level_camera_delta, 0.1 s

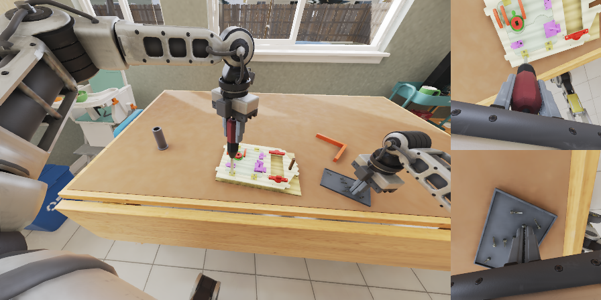R 444 445 287, 0 100 0, 5 0 -100, 1. L 22 255 348, 1 100 0, 71 -1 -70, 34. Base. Head 20 42. Camera 460, 0 67 74, 100 0 0

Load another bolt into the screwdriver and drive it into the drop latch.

R500501500500500500499 L500502500500500501466 B500500500
